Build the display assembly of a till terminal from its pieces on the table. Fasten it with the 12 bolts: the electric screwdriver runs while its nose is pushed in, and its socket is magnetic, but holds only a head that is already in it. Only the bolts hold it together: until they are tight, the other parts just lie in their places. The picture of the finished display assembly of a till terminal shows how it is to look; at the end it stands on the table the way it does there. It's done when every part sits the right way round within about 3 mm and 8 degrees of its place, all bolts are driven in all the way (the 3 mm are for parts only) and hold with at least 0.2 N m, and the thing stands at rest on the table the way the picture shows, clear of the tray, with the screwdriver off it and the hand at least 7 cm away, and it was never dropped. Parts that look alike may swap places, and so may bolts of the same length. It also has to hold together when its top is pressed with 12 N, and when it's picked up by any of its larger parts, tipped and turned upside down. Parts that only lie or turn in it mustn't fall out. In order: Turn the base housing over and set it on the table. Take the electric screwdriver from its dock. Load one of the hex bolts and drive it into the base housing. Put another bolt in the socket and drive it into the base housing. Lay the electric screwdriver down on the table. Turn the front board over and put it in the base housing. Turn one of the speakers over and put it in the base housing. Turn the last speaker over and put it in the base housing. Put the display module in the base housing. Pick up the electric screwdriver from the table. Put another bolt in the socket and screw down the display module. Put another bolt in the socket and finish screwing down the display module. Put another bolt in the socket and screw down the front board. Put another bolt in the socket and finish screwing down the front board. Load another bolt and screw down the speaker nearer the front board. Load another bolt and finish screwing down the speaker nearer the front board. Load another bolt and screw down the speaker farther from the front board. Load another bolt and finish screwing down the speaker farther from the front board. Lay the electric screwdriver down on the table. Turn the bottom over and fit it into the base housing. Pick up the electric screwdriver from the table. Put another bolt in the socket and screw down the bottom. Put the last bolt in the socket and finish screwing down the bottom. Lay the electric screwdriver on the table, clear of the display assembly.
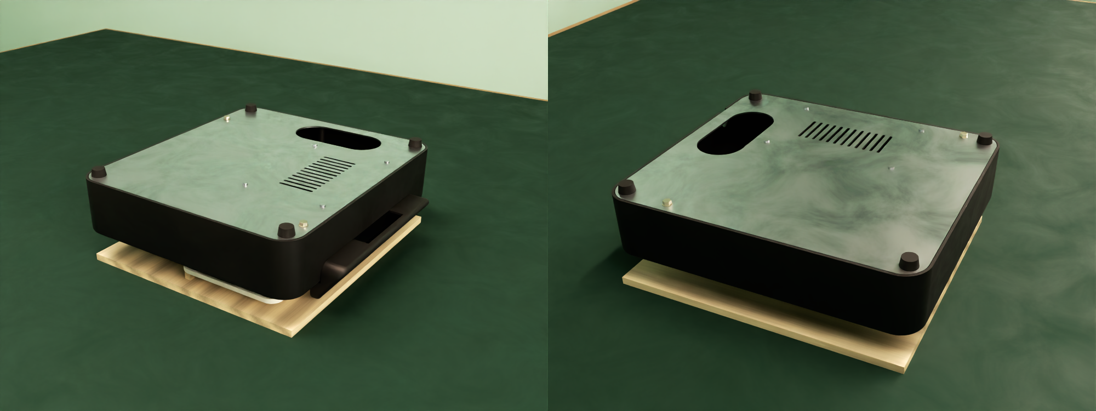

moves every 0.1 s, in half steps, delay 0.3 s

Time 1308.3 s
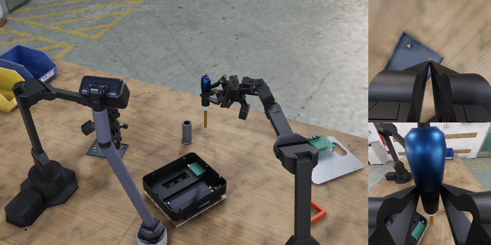C540 R513739577410530533534500594029 L429817590510599488530485406002

L640440484471526433500
L641436482475524429500
L641434482479520426500
L641434482486516424500
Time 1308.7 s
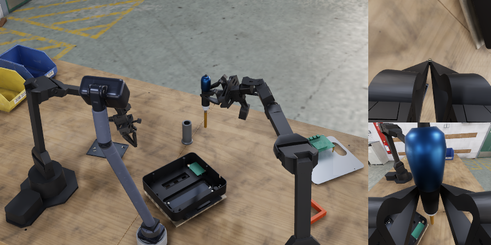C540 R513739577410530533534500594029 L449810587533587464502461408002

L641434482490512423500
L640434486494504421500
L640434488498498421500
L638434492502490422500
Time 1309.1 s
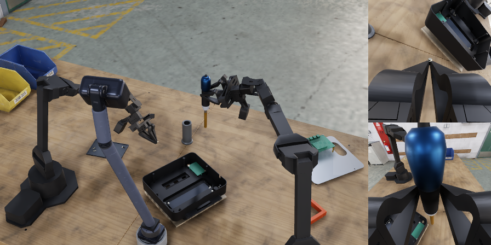C540 R513739577410530533534500594029 L470802583558564449474456414002

L635432494506484422500
L627434495508480426500
L615436496507480434500
L595442498505482446500
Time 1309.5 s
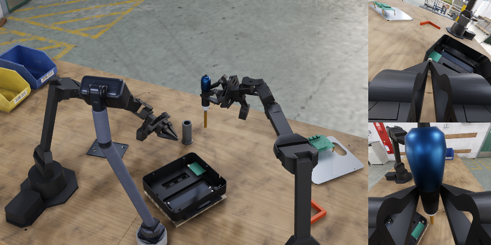C540 R513739577410530533534500594029 L491795581579535449457471415002

L572448499504484460500
L550450501503490470500
L536448500502494478500
L522438498
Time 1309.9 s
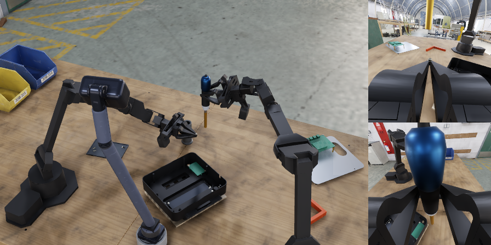C540 R513739577410530533534500594029 L508788579590508457458490410002

L515426495
L511428495
hold
hold
